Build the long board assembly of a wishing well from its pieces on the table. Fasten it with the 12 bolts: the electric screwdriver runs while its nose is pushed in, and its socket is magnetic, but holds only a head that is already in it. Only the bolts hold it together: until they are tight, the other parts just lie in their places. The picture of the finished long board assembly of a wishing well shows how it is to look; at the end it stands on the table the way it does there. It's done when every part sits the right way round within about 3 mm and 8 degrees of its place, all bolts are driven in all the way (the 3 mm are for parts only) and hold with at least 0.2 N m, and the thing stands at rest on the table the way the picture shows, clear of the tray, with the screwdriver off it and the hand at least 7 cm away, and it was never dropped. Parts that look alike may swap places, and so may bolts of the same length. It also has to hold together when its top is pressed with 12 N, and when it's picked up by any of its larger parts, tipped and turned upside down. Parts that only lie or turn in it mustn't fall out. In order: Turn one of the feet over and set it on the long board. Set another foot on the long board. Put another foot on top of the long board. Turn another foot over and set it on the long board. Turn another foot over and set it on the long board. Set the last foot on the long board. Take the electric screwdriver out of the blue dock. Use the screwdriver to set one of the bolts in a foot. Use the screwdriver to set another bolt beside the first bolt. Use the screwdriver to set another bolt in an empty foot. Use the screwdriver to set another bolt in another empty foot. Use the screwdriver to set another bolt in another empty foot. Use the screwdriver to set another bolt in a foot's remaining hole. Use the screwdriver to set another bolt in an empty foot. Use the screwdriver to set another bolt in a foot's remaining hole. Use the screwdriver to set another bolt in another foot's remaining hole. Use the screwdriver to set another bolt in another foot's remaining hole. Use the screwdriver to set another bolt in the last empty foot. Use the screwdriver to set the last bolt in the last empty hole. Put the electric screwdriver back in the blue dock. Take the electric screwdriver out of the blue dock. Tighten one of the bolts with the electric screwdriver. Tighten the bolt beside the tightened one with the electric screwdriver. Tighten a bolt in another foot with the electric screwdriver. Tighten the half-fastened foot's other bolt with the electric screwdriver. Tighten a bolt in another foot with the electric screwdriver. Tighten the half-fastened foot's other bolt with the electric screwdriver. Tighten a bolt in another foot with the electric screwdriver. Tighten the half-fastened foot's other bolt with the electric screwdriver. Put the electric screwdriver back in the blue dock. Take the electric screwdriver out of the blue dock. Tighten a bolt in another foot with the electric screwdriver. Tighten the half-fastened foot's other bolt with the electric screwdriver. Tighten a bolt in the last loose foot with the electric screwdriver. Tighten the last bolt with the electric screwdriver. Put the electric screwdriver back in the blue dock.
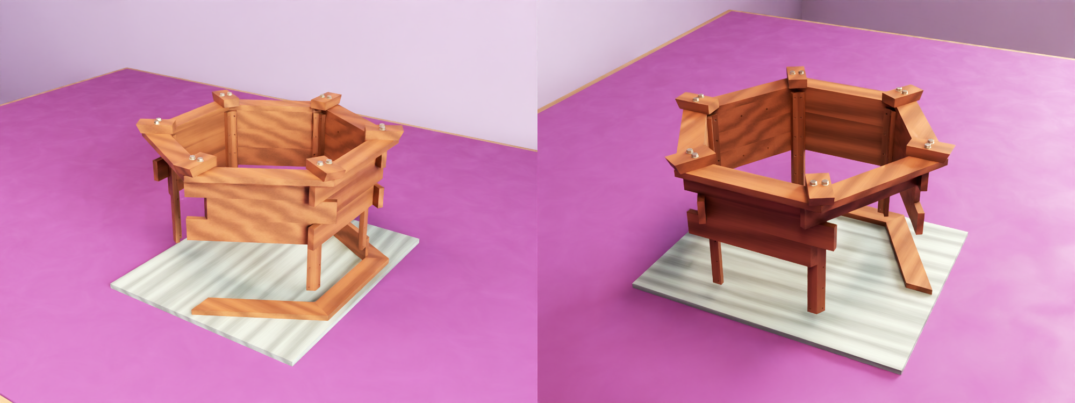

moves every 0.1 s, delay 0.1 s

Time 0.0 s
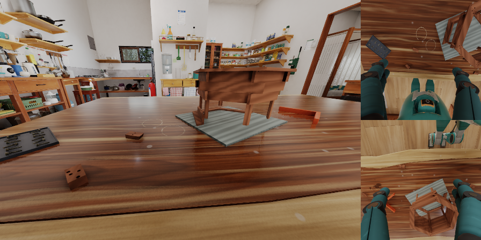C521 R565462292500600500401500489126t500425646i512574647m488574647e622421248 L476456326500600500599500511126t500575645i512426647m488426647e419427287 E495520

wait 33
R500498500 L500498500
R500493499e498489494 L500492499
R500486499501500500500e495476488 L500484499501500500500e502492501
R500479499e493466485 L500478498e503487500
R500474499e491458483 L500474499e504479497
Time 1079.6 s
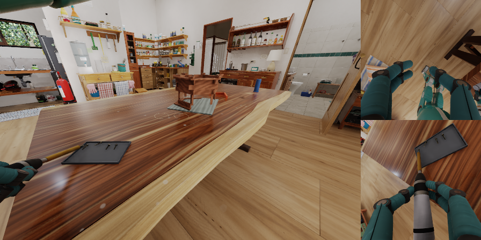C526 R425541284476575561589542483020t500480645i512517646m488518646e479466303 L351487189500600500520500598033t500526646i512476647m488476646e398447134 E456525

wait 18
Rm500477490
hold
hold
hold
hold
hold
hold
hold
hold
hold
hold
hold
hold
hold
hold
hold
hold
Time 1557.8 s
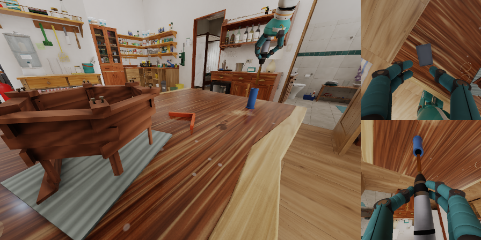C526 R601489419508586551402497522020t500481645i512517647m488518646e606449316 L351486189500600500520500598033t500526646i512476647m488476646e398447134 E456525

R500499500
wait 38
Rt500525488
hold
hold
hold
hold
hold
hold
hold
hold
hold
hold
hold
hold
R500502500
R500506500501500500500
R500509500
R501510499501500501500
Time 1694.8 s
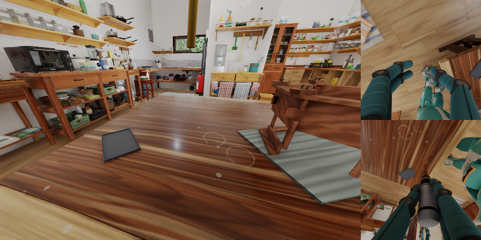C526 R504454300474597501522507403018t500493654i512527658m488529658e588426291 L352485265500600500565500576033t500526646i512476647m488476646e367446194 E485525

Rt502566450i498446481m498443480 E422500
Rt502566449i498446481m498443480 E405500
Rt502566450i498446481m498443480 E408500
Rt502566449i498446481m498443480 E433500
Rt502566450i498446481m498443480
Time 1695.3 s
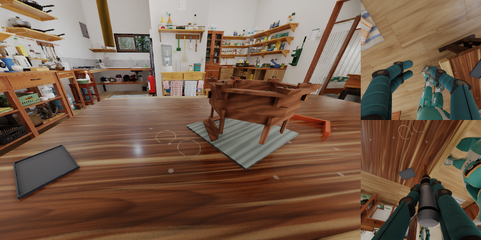C526 R474454295476597490559507420018t500493654i512527658m488529658e554426320 L348485202500600500529500596033t500526646i512476647m488476646e390446144 E461525

Rt502566449i498446481m498443480
Rt502566450i498446481m498443480
Rt502566449i498446481m498443480
Rt502566450i498446481m498443480
Rt502566449i498446481m498443480
Rt502566450i498446481m498443480
Rt502566449i498446481m498443480
Rt502566450i498446481m498443480
Rt502566449i498446481m498443480
Rt502566450i498446481m498443480
Rt502566449i498446481m498443480
Rt502566450i498446481m498443480
Rt502566449i498446481m498443480
Rt502566450i498446481m498443480
Rt502566449i498446481m498443480
Rt502566450i498446481m498443480
Rt502566449i498446481m498443480
Rt502566450i498446481m498443480
Rt502566449i498446481m498443480
Rt502566450i498446481m498443480
Rt502566449i498446481m498443480
Rt502566450i498446481m498443480
Rt502566449i498446481m498443480
Rt502566450i498446481m498443480
Rt502566449i498446481m498443480
Rt502566450i498446481m498443480
Rt502566449i498446481m498443480
Rt502566450i498446481m498443480
Rt502566449i498446481m498443480
Rt502566450i498446481m498443480
Rt502566449i498446481m498443480
Rt502566450i498446481m498443480
Rt502566449i498446481m498443480
Rt502566450i498446481m498443480
Rt502566449i498446481m498443480
Rt502566450i498446481m498443480
Rt502566449i498446481m498443480
Rt502566450i498446481m498443480
Rt502566449i498446481m498443480
R505499503503502499500t502566450i498446481m498443480
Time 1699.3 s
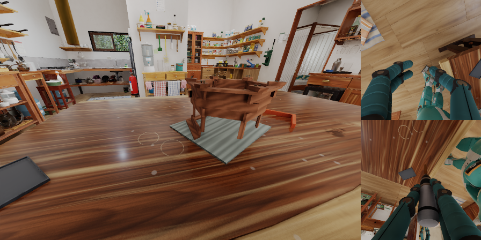C526 R468454293477597488566507425018t500493654i512527658m488529658e546426325 L351485189500600500520500598033t500526646i512476647m488476646e398446134 E456525

R510499507506505498500t502566449i498446481m498443480e511490495
R516498512511510498500t502566450i498446481m498443480e517483490
R521497516515515497500t502566449i498446481m498443480
R527496521515519498500t502566450i498446481m498443480
R532495527514522499500t502566449i498446481m498443480
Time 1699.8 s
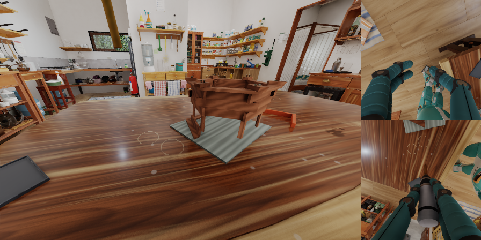C526 R476453299480597510552519417018t500493654i512527658m488529658e551420322 L351484189500600500520500598033t500526646i512476647m488476646e398446135 E456525

R536497532510523501500t502566450i498446481m498443480
R538498533507523503500t502566449i498446481m498443480
R540500533502522505500t502566450i498446481m498443480
R542502532499521506500t502566449i498446481m498443480
R541506530495518506500t502566450i498446481m498443480
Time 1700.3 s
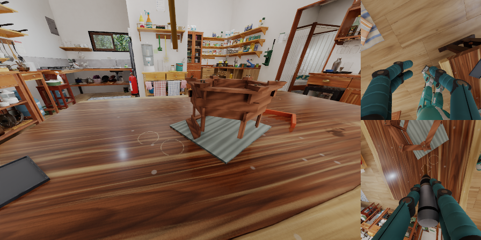C526 R496452318484594530512532406018t500493654i512527658m488529658e570422321 L351485189500600500520500598033t500526646i512476647m488476646e398446135 E456525

R539509530492515507500t502566449i498446481m498443480
R534510530489511507500t502566450i498446481m498443480
R529510528487507506500t502566449i498446481m498443480
R520515521488503505500t502566450i498446481m498443480
R510521512490501503500t502566449i498446481m498443480
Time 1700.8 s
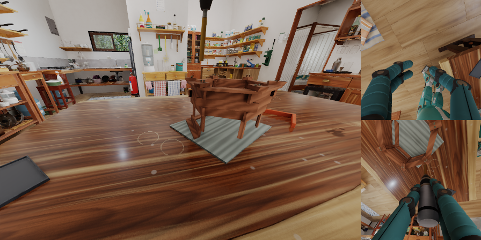C526 R514458333478596516488513402018t500493654i512527658m488529658e592436320 L351484189500600500520500598033t500526646i512476647m488476646e398446134 E456525

R503520506t502566450i498446481m498443480
R501515503498499500500t502566449i498446481m498443480
R500509501t502566450i498446481m498443480
R500503500500500500500t502566449i498446481m498443480
Rt502566450i498446481m498443480
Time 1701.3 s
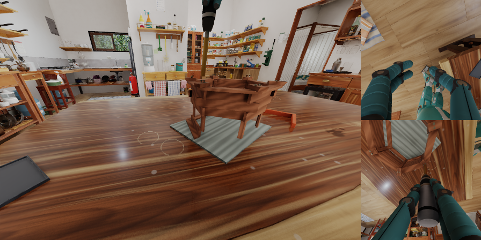C526 R516466336476597508489506401018t500493654i512527658m488529658e597440319 L351484189500600500520500598033t500526646i512476647m488476646e398446135 E456525

Rt502566449i498446481m498443480
Rt502566450i498446481m498443480
Rt502566449i498446481m498443480
Rt502566450i498446481m498443480
Rt502566449i498446481m498443480
Rt502566450i498446481m498443480
Rt502566449i498446481m498443480
Rt502566450i498446481m498443480
Rt502566449i498446481m498443480
Rt502566450i498446481m498443480
Rt502566449i498446481m498443480
Rt502566450i498446481m498443480
Rt502566449i498446481m498443480
Rt502566450i498446481m498443480
Rt502566449i498446481m498443480
Rt502566450i498446481m498443480
Rt502566449i498446481m498443480
Rt502566450i498446481m498443480
Rt502566449i498446481m498443480
Rt502566450i498446481m498443480
Rt502566449i498446481m498443480
Rt502566450i498446481m498443480
Rt502566449i498446481m498443480
Rt502566450i498446481m498443480
Rt502566449i498446481m498443480
Rt502566450i498446481m498443480
Rt502566449i498446481m498443480
Rt502566450i498446481m498443480
Rt502566449i498446481m498443480
Rt502566450i498446481m498443480
Rt502566449i498446481m498443480
Rt502566450i498446481m498443480
Rt502566449i498446481m498443480
Rt502566450i498446481m498443480
Rt502566449i498446481m498443480
Rt502566450i498446481m498443480
Rt502566449i498446481m498443480
Rt502566450i498446481m498443480
Rt502566449i498446481m498443480
Rt502566450i498446481m498443480
Rt502566449i498446481m498443480
Rt502566450i498446481m498443480
Rt502566449i498446481m498443480
Rt502566450i498446481m498443480
R502501499t502566449i498446481m498443480
R504502498t502566450i498446481m498443480
R503503499t502566449i498446481m498443480
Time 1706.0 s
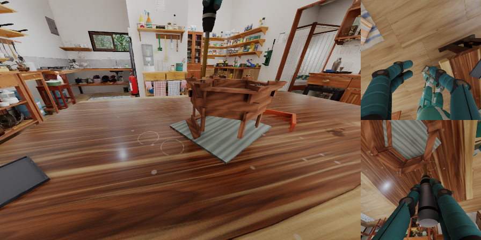C526 R516467335476597509489506401018t500493654i512527658m488529658e597441319 L351485189500600500520500598033t500526646i512476647m488476646e398446135 E456525

R502504500t502566450i498446481m498443480
R501504500t502566449i498446481m498443480
R500504500t502566450i498446481m498443480
R500504499t502566449i498446481m498443480
R501506499t502566450i498446481m498443480
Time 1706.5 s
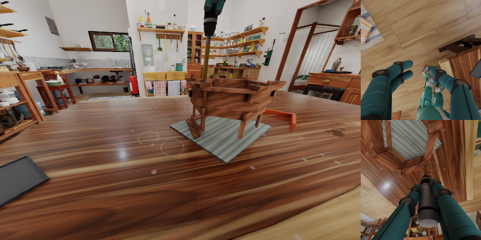C526 R517469335476597509489506401018t500493654i512527658m488529658e599442319 L351484189500600500520500598033t500526646i512476647m488476646e398446135 E456525

R500508500t502566449i498446481m498443480
R500508500t502566450i498446481m498443480
R500506500t502566449i498446481m498443480
Rt502566450i498446481m498443480
R500505501t502566449i498446481m498443480
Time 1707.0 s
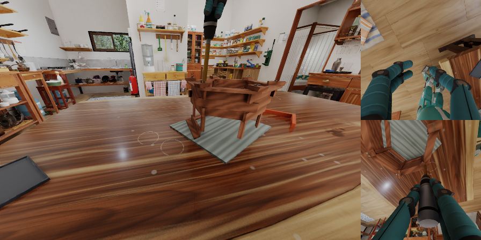C526 R517470335476597509489506401018t500493654i512527658m488529658e599442319 L351485189500600500520500598033t500526646i512476647m488476646e398446135 E456525

Rt502566450i498446481m498443480
R500505500t502566449i498446481m498443480
R500506500t502566450i498446481m498443480
Rt502566449i498446481m498443480
Rt502566450i498446481m498443480
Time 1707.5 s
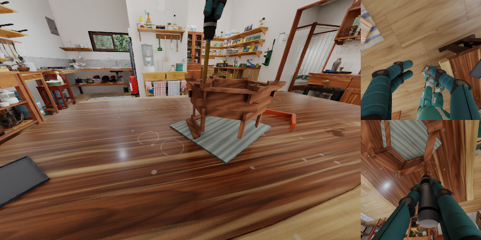C526 R517471335476597509489506401018t500493654i512527658m488529658e599442319 L351485189500600500520500598033t500526646i512476647m488476646e398446135 E456525

Rt502566449i498446481m498443480
Rt502566450i498446481m498443480
Rt502566449i498446481m498443480
Rt502566450i498446481m498443480
R500505501t502566449i498446481m498443480
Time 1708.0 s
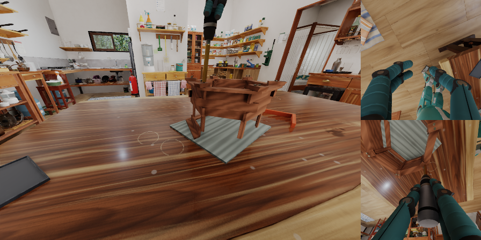C526 R517471335476597509489506401018t500493654i512527658m488529658e599442319 L351485189500600500520500598033t500526646i512476647m488476646e398446135 E456525

Rt502566450i498446481m498443480
R501505500t502566449i498446481m498443480
Rt502566450i498446481m498443480
Rt502566449i498446481m498443480
R500505500t502566450i498446481m498443480
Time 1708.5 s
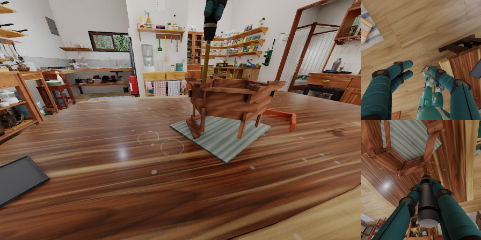C526 R517471335476597509489506401018t500493654i512527658m488529658e599443319 L351485189500600500520500598033t500526646i512476647m488476646e398446135 E456525

Rt502566449i498446481m498443480
Rt502566450i498446481m498443480
R500505500t502566449i498446481m498443480
Rt502566450i498446481m498443480
Rt502566449i498446481m498443480
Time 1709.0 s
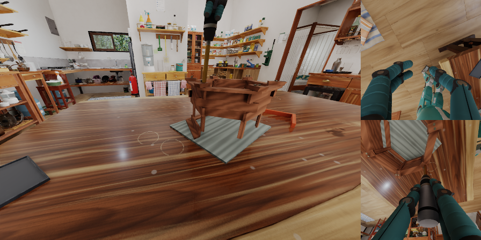C526 R517471335476597509489506401018t500493654i512527658m488529658e600443319 L351485189500600500520500598033t500526646i512476647m488476646e398446135 E456525

R500505500t502566450i498446481m498443480
Rt502566449i498446481m498443480
R500505500t502566450i498446481m498443480
Rt502566449i498446481m498443480
Rt502566450i498446481m498443480
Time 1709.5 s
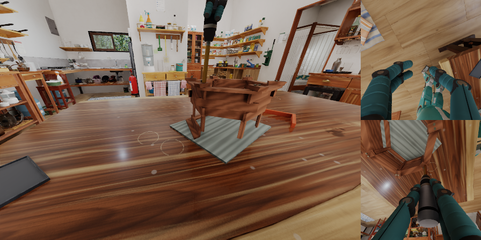C526 R517471335476597509489506401018t500493654i512527658m488529658e600443319 L351485189500600500520500598033t500526646i512476647m488476646e398446135 E456525

R500505501t502566449i498446481m498443480
Rt502566450i498446481m498443480
Rt502566449i498447481m498443480
R500505500t502566450i498446481m498443480
Rt502566449i498446481m498443480
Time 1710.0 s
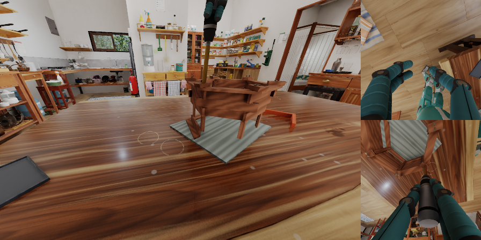C526 R517471335476597509489506401018t500493654i512527658m488529658e599443319 L351485189500600500520500598033t500526646i512476647m488476646e398446135 E456525

Rt502566450i498446481m498443480
Rt502566449i498447481m498443480
Rt502566450i498447481m498443480
Rt502566449i498446481m498443480
Rt502566450i498446481m498443480
Rt502566449i498446481m498443480
Rt502566450i498447481m498443480
Rt502566449i498447481m498443480
Rt502566450i498446481m498443480
Rt502566449i498446481m498443480
Rt502566450i498446481m498443480
Rt502566449i498447481m498443480
Rt502566450i498447481m498443480
Rt502566449i498446481m498443480
Rt502566450i498446481m498443480
Rt502566449i498446481m498443480
Rt502566450i498447481m498443480
Rt502566449i498447481m498443480
Rt502566450i498446481m498443480
Rt502566449i498446481m498443480
Rt502566450i498446481m498443480
Rt502566449i498447481m498443480
Rt502566450i498447481m498443480
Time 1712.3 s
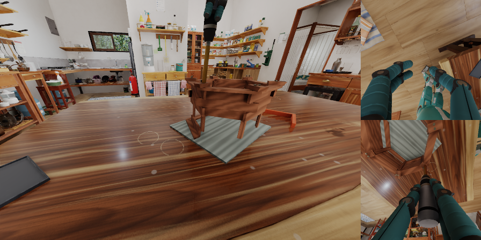C526 R517471335476597509489506401018t500493654i512527658m488529658e599443319 L351485189500600500520500598033t500526646i512476647m488476646e398446135 E456525

Rt502566449i498446481m498443480
Rt502566450i498446481m498443480
Rt502566449i498446481m498443480
Rt502566450i498447481m498443480
Rt502566449i498447481m498443480
Rt502566450i498446481m498443480
Rt502566449i498446481m498443480
Rt502566450i498446481m498443480
Rt502566449i498447481m498443480
Rt502566450i498447481m498443480
R500499500t502566449i498446481m498443480
R500491501t502566450i498446481m498443480
R497488502500500499500t502566449i498446481m498443480
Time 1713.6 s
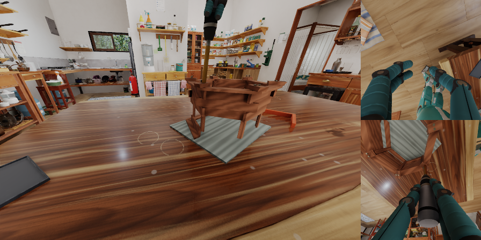C526 R517470335476597509489506401018t500493654i512527658m488529658e599442319 L351485189500600500520500598033t500526646i512476647m488476646e398446135 E456525

R494487504500500498500t502566450i498447481m498443480
R494491505t502566449i498447481m498443480
R495496506t502566450i498447481m498443480
Rt502566449i498446481m498443480
R499500502t502566450i498446481m498443480
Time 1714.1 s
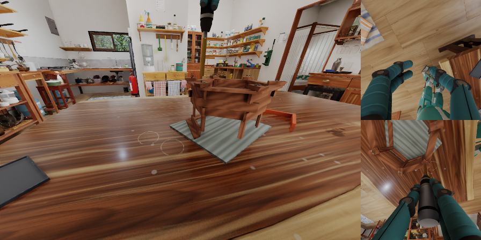C526 R515466338478597508489506401018t500493654i512527658m488529658e595439320 L351484189500600500520500598033t500526646i512476647m488476646e398446135 E456525

Rt502566449i498447481m498443480
Rt502566450i498447481m498443480
Rt502566449i498447481m498443480
Rt502566450i498446481m498443480
Rt502566449i498446481m498443480
Rt502566450i498447481m498443480
Rt502566449i498447481m498443480
Rt502566450i498447481m498443480
Rt502566449i498446481m498443480
Rt502566450i498446481m498443480
Rt503566449i498447481m498443480
Rt502566450i498447481m498443480
Rt503566449i498447481m498443480
Rt502566450i498446481m498443480
Rt503566449i498446481m498443480
Rt503566450i498447481m498443480
Rt503566449i498447481m498443480
Rt503566450i498447481m498443480
Rt503566449i498446481m498443480
Rt503566450i498446481m498443480
Rt503566449i498447481m498443480
Rt503566450i498447481m498443480
Rt503566449i498447481m498443480
Rt503566450i498446481m498443480
Rt503566449i498446481m498443480
Rt503566450i498447481m498443480
Rt503566449i498447481m498443480
Rt503566450i498447481m498443480
Rt503566449i498446481m498443480
Rt503566450i498446481m498443480
Rt503566449i498447481m498443480
Rt503566450i498447481m498443480
Rt503566449i498447481m498443480
Rt503566450i498446481m498443480
Rt503566449i498446481m498443480
Rt503566450i498447481m498443480
Rt503566449i498447481m498443480
Rt503566450i498447481m498443480
Rt503566449i498446481m498443480
Rt503566450i498446481m498443480
Rt503566449i498447481m498443480
Rt503566450i498447481m498443480
Rt503566449i498447481m498443480
R501501498t503566450i498446481m498443480
R502502497t503566449i498446481m498443480
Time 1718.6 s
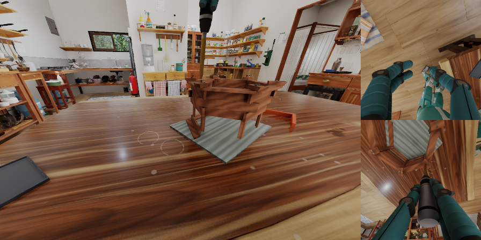C526 R515466338478597509489506401018t500493654i512527658m488529658e595439320 L351484189500600500520500598033t500526646i512476647m488476646e398446135 E456525

R502503498t503566450i498447481m498443480
R501504499t503566449i497447481m498443480
R500504499t503566450i497447481m498443480
R500504500t503566449i497446481m498443480
R500505500t503566450i497446481m498443480
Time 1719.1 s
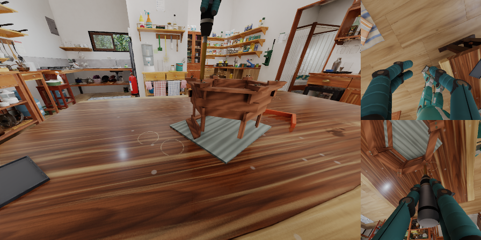C526 R515469337478597509489506401018t500493654i512527658m488529658e596440320 L351484189500600500520500598033t500526646i512476647m488476646e398446135 E456525

R500506500t503566449i497447481m498443480
R500508500t503566450i497447481m498443480
R500508500t503566449i497447481m498443480
R500507500t503566450i497447481m498443480
Rt503566449i497447481m498443480
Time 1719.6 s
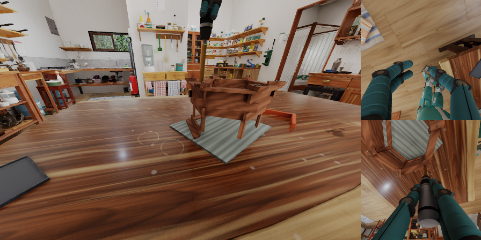C526 R515470337478597509489506401018t500493654i512527658m488529658e597441320 L351485189500600500520500598033t500526646i512476647m488476646e398446135 E456525

Rt503566450i497447481m498443480
Rt503566449i497447481m498443480
Rt503566450i497447481m498443480
Rt503566449i497447481m498443480
Rt503566450i497447481m498443480
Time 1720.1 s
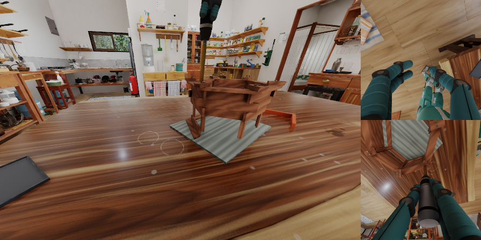C526 R515471337478597509489506401018t500493654i512527658m488529658e597441320 L351485189500600500520500598033t500526646i512476647m488476646e398446135 E456525

Rt503566449i497447481m498443480
Rt503566450i497447481m498443480
Rt503566449i497447481m498443480
Rt503566450i497447481m498443480
R500505500t503566449i497447481m497443480
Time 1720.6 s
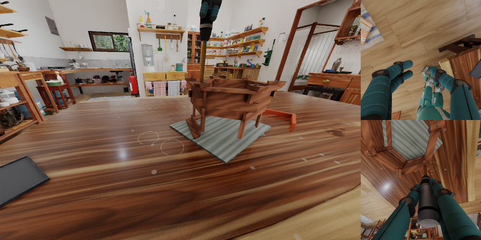C526 R515471337478597509489506401018t500493654i512527658m488529658e597441320 L351485189500600500520500598033t500526646i512476647m488476646e398446135 E456525

Rt503566450i497447481m497443480
Rt503566449i497447481m497443480
R500505501t503566450i497447481m497443480
Rt503566449i497447481m497443480
Rt503566450i497447481m497443480
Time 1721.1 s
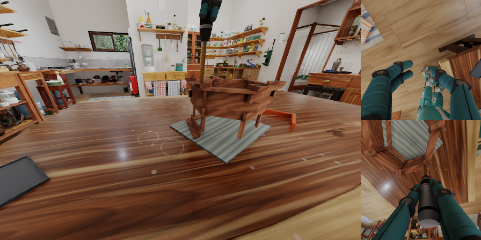C526 R515471337478597509489506401018t500493654i512527658m488529658e597441320 L351485189500600500520500598033t500526646i512476647m488476646e398446135 E456525

Rt503566449i497447481m497443480
Rt503566450i497447481m497443480
R501505500t503566449i497447481m497443480
Rt503566450i497447481m497443480
R500505500t503566449i497447481m497443480
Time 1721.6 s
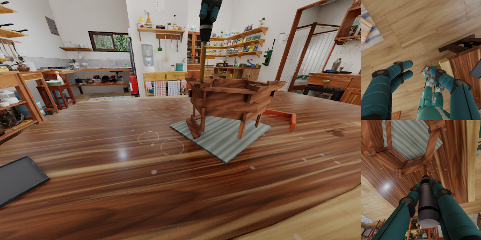C526 R515471337478597509489506401018t500493654i512527658m488529658e597441320 L351485189500600500520500598033t500526646i512476647m488476646e398446135 E456525

Rt503566450i497447481m497443480
R500505501t503566449i497447481m497443480
Rt503566450i497447481m497443480
Rt503566449i497447481m497443480
R501504500t503566450i497447481m497443480
